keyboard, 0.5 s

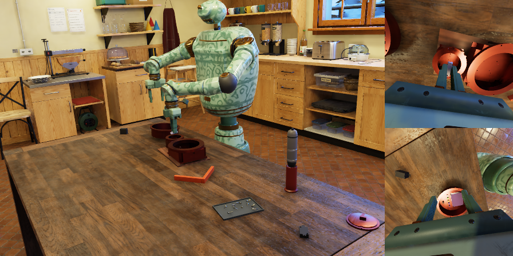R -234 421 2020, 0 100 0, 92 0 40, 60. L -121 512 1682, 1 100 1, 42 0 -91, 10. Base. Camera 615, -2 29 96, 100 6 0

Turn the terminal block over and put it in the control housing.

L> d2 f27 s1 q1 j1 x10
